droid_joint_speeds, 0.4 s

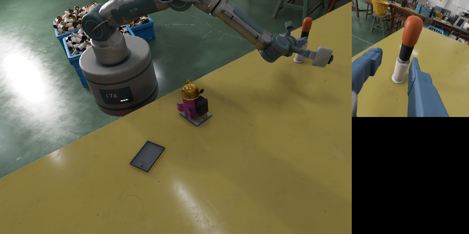R joints -69 65 62 87 59 58, 114 829 129, -66 66 -34, 71 71 0, 56. Torso joints 109. Base. Camera 1142 394 781, -70 -10 -71, -1 99 -13

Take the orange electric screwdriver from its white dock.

[-0.11, 0.12, -0.27, -0.03, -0.09, 0.18, 0.37, 0.000, 0.000, 0.000, 0.000]
